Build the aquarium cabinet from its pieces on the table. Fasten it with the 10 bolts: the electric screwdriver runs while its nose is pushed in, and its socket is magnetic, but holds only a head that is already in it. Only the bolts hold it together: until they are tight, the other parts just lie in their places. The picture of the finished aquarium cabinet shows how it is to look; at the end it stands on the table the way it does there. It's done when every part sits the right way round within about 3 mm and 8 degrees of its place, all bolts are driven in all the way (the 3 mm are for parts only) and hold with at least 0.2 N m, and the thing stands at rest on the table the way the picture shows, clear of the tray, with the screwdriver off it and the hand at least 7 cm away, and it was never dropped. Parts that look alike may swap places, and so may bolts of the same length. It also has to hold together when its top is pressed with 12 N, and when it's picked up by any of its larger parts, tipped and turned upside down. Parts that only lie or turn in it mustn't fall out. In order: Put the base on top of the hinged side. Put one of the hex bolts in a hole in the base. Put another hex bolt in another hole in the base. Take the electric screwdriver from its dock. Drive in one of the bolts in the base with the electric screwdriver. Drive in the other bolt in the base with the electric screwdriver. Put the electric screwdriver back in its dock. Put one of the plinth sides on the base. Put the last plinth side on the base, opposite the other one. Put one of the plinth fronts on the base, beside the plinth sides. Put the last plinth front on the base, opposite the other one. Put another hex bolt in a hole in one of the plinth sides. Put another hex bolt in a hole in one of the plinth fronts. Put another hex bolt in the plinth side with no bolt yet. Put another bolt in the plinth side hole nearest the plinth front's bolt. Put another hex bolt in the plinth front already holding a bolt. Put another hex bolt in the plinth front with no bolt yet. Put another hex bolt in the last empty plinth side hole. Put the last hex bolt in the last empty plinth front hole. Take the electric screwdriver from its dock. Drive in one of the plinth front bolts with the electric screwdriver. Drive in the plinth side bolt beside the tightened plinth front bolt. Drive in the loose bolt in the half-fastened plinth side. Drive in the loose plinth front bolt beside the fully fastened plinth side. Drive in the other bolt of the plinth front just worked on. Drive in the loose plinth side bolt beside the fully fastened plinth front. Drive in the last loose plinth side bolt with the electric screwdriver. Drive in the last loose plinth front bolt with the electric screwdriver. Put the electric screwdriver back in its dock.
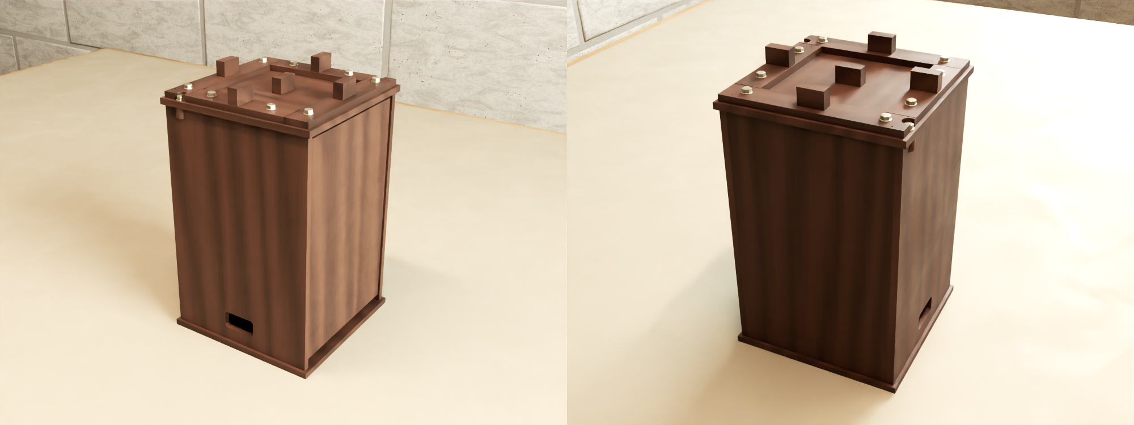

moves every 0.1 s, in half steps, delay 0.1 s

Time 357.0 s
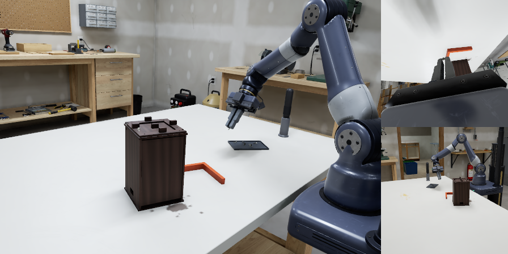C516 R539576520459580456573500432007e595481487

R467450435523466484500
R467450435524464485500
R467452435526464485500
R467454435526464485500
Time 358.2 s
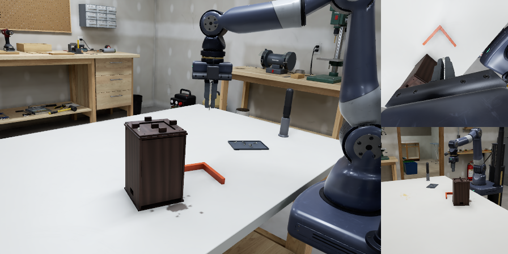C516 R516549475501600503600499506006e594469449

R457490420526468505500
R456498417525468507500
R457502415524470506500
R459502414523472508500
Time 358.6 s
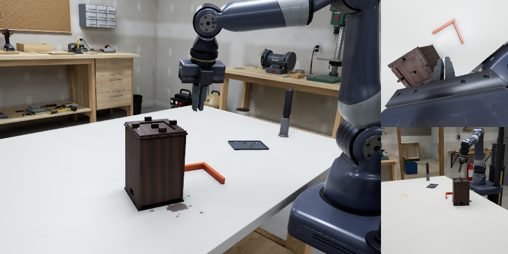C516 R507547457495597523596498529006e592469443

R462506422518476508500
R466510434514480508500
R476514455508486506500
R488518473
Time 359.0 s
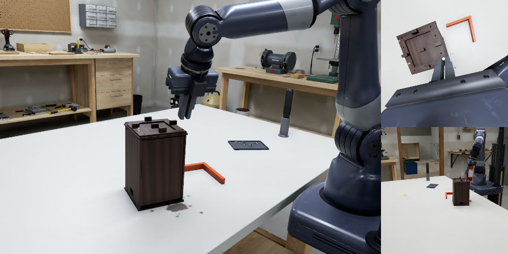C516 R498549441485593534589498545006e588470436

R497514488502498501500
hold
hold
hold
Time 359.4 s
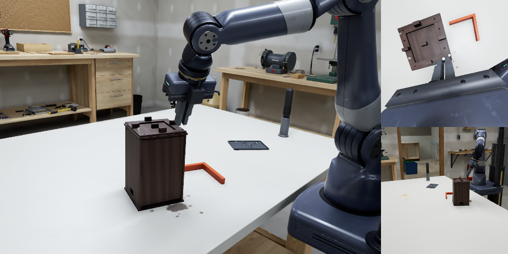C516 R497551438484592535589498546006e586471435

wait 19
R502500501
R502506501
R504510502
R504510502
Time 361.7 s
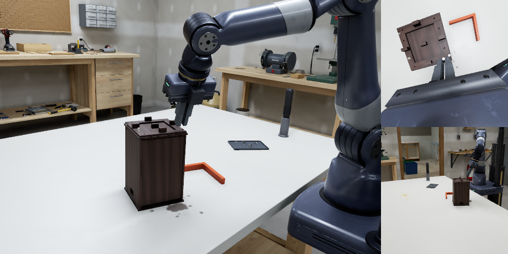C516 R497552438484592535589498546006e585471435

R504510502
R502508501
R502504501
R502502501
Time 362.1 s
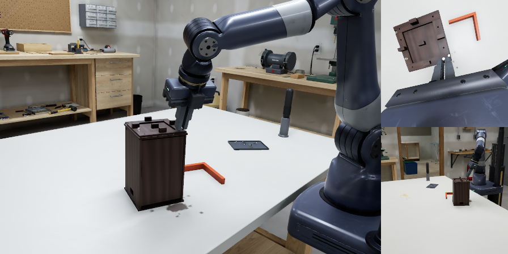C516 R498555438484592535589498546006e585471435

R502504501
hold
R502502501
R502504501
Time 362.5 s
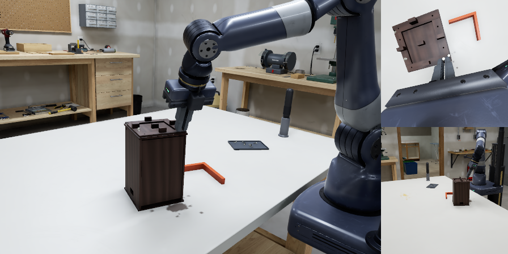C516 R498555438484592535589498546006e585471434

R502504501
R502502501
hold
hold
hold
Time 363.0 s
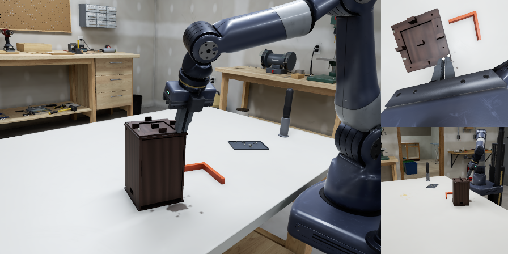C516 R498556438484592535589498546006e584471434

hold
hold
R502500501499500502515
R502500501499500502506
hold
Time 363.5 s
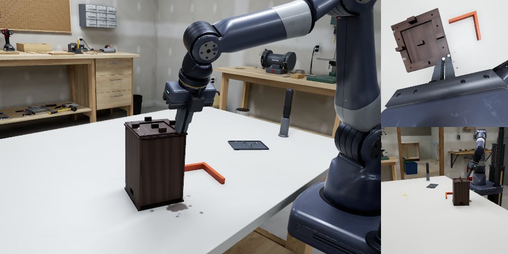C516 R498556438483592535589499546009e585471434

hold
hold
hold
R501496503
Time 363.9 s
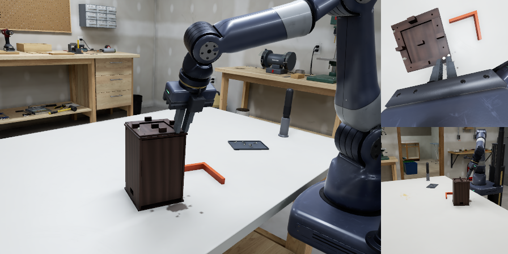C516 R498556438483592535589499546012e585471434

R501490503
R502484501
R502478501
R502478501
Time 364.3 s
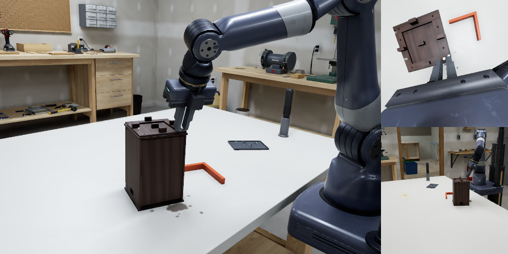C516 R498555439483592535589499546012e585471435

R502486501
hold
hold
hold
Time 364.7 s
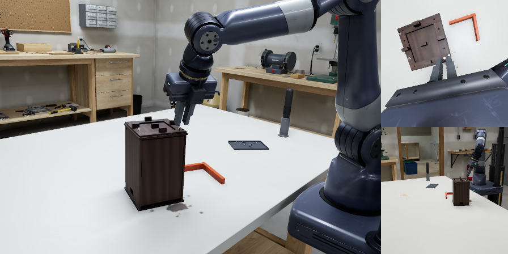C516 R498552438483592535589499546012e586471435

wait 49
R504490506
R508476512498500499512
R519472530495506498500
R535478555491514496500
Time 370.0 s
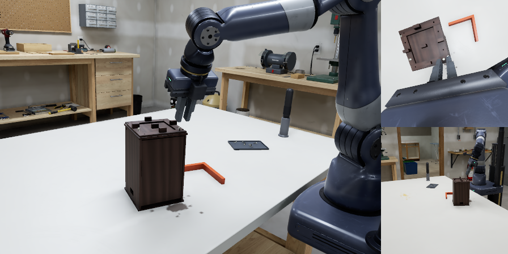C516 R499549440484593534589499546017e587470435

R547486571487520494500
R553490583484526493500
R556494586479530493500
R556496586478530495500
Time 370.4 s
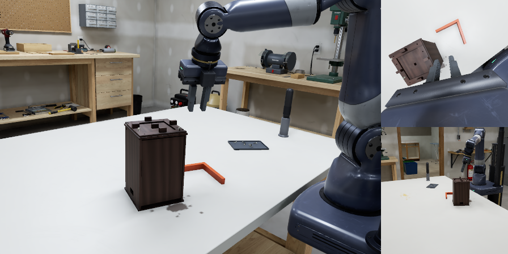C516 R508546456493596526595499531024e594468440

R557498584478530495500
R553502578478532495500
R553506578477534497500
R553510578476534500500
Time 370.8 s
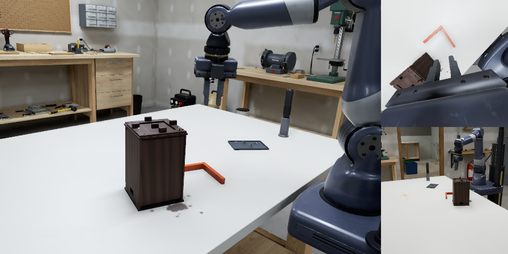C516 R520546474500600509600499507024e599467445

R551514577475534502500
R548518574475534502500
R546522575477534503500
R544526574476534505500
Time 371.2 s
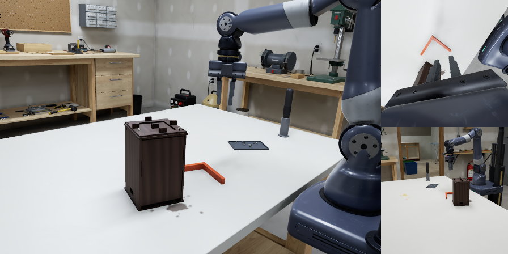C516 R531550490499599490598499482024e600467451

R545530572475536507500
R544534570476536509500
R542538567477536512500
R542540567479536513500
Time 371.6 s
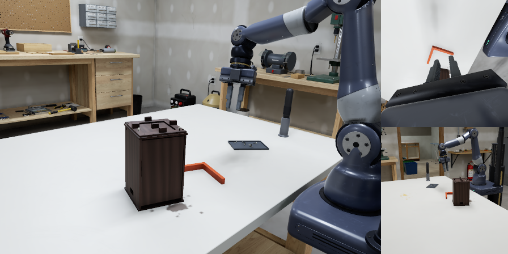C516 R540557505488596473590499457024e598469460

R542542569478536514500
R542542569480536515500
R542544569482536516500
R545546566483536519500
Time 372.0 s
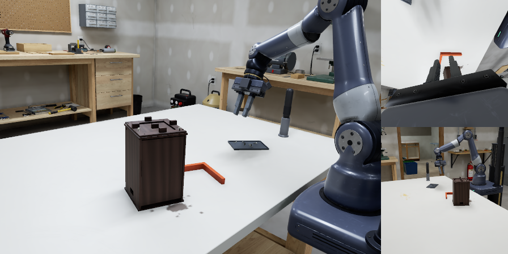C516 R549566520469588464575500434024e599473473

R546546564483534519500
R546546564486534518500
R546548569487534520500
R545544570488534521500
